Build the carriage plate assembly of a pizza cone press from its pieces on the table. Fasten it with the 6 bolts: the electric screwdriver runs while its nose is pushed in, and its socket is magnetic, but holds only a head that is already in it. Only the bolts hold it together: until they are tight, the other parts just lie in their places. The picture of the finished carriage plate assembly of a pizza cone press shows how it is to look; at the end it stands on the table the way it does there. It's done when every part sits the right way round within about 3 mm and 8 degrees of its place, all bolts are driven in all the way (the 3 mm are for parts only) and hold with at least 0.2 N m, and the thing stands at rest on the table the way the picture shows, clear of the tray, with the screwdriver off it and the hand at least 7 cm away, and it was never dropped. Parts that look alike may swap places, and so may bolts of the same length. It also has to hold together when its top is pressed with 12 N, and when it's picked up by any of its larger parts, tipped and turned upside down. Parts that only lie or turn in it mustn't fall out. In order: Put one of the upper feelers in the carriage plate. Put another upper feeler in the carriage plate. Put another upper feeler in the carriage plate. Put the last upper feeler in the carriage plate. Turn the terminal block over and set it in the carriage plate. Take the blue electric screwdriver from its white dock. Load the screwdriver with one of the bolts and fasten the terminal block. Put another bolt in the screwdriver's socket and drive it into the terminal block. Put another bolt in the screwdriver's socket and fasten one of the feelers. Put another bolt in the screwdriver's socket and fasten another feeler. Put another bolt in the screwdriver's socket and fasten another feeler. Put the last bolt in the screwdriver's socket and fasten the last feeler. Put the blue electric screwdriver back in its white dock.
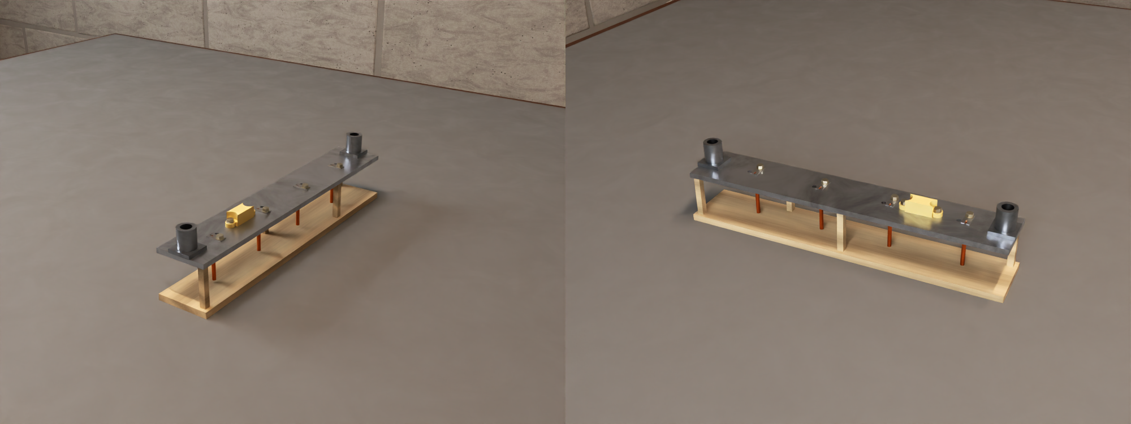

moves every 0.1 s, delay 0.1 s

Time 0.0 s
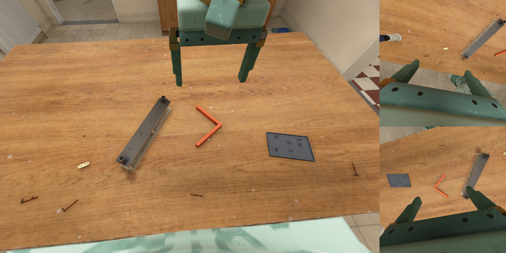C558 R510554309500600498400500491110e582501300 L407545295499600501600501509110e382484227

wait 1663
B499502500
B497508500
R499499499 L499500499 B494517500
B490526500
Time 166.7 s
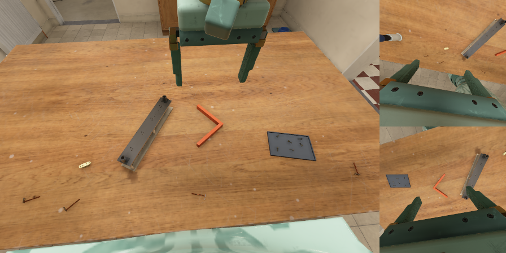C558 R510554309500600498400500491110e582501300 L407544295499600501600501509110e382484227

B487533500
B485538500
B484541500
B483542500
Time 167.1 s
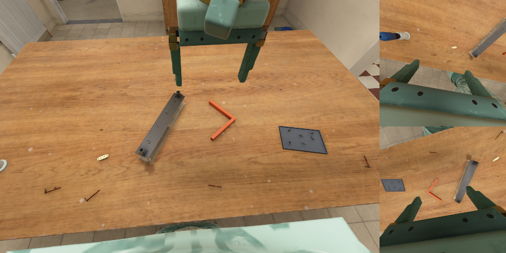C558 R510554309500600498400500491110e584501301 L407545295499600501600501509110e384484228

B484542500
L501499499 B485539500
B487533500
B490526500
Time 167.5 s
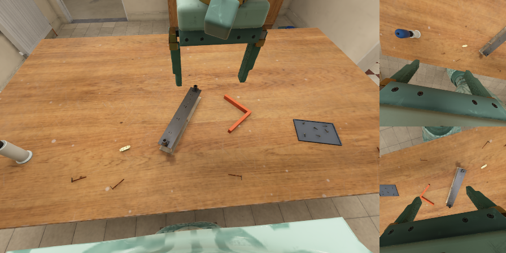C558 R510554309500600498400500491110e584501301 L407545295500600501600500509110e384484228

B493518500
B496509500
hold
hold
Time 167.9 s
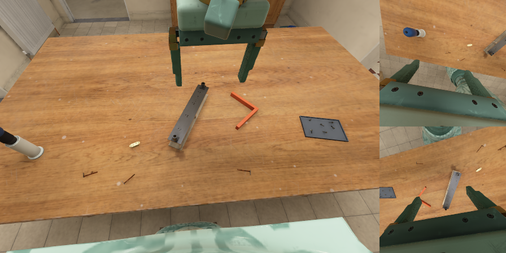C558 R510554309500600498400500491110e582501300 L407545295500600501600500509110e383484227

hold
hold
hold
hold
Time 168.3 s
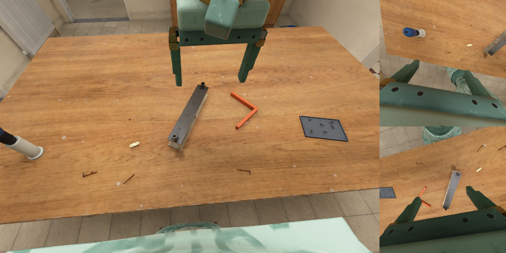C558 R510554309500600498400500491110e582501300 L407545295499600501600501509110e382484227

hold
hold
hold
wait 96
R501502499 L500501500501501499500
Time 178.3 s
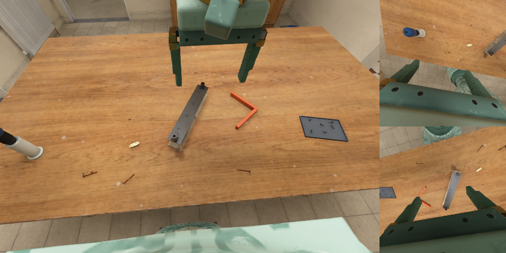C558 R510554309500600498400500491110e582501300 L407545295499600501600501509110e382484227

R504507499501500498500 L499503500503504498500
R508516499503500496488 L499508501507509496481
R513527499505500495500 L501515504513516492500
R518539501507502495478 L507522509518521487467
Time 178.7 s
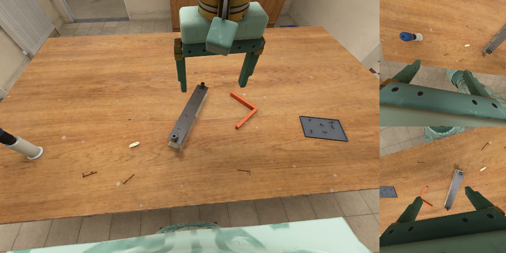C558 R513559309504600501400504491098e582502300 L407547295504600508600496500091e378488225

R520548505510507498500 L515527516521522481500
R520552509511513502484 L523531522522521478481
R518552511512521507500 L530536525522518477500
R517550510511529510485 L535540525520516478481
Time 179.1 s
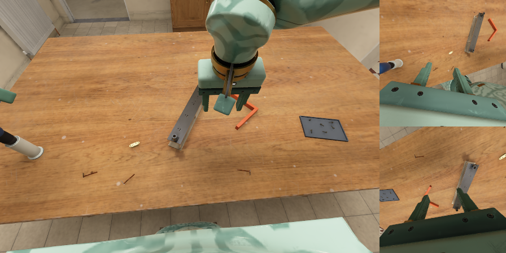C558 R521579312506599514400505505067e587510302 L414559302537588531590474465053e363521222

R517547504508535513500 L540543521517515482500
R518543498505538514484 L545543515516515488481
R519539491501539513500 L551538507516517494500
R519535484497540511485 L553533501516517497500e530559511
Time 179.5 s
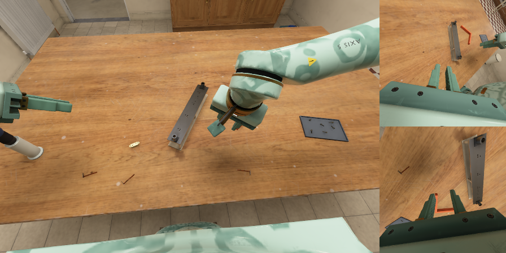C558 R528599312498597523417485553036e597526302 L431577310563567539572468438015e366564228

R519532478494540509500 L551525497516517499500
R519530474492540507492 L544518494514515500500
R518528470491540506500 L531510494510510500500
R516524468490538504500 L519505496506506500500
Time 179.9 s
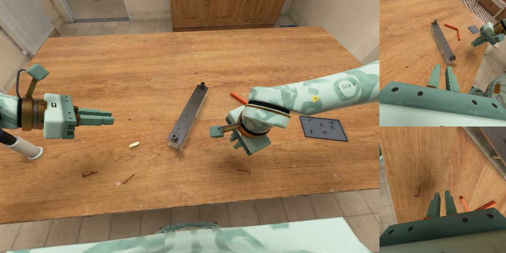C558 R536613303497599516462485591013e606540297 L450587309573558536554482418015e378584233

R514520468489535503500 L508502498
R512515472491529501500 L502500499501501500500
R508510480494520500500
R505506488496511500500
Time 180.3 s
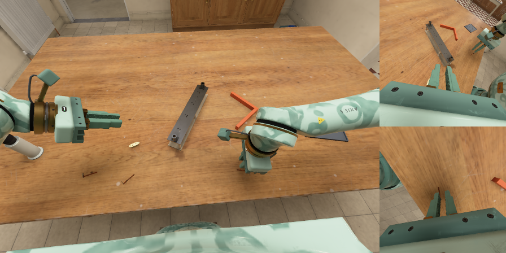C558 R541621290499600503509497600013e612550291 L454588308574557535551486415015e381587233

R502502495498505500500
R501500498
hold
hold
hold
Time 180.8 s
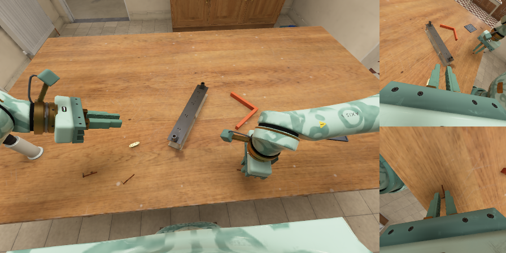C558 R542622288499600501516499599013e613552289 L454588308574557535551486415015e381587233

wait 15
R500501500
R500505500
R500509500
R500510500
R500511501
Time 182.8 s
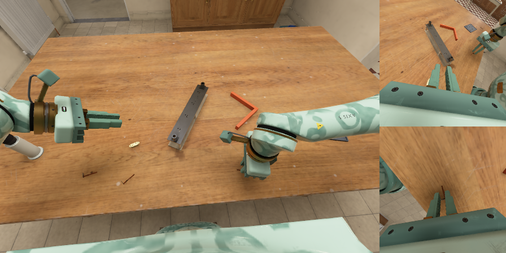C558 R542624288499600501516500599013e613553289 L453588308574557535551486415015e381587233

R500512500
R500512499
R500509500
R500505500
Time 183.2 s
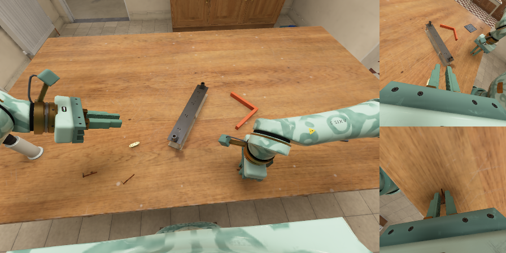C558 R542629288499600501516500599013e612556289 L453588308574557535551486415015e381587233

R500502499
hold
R500501499500500500487
hold
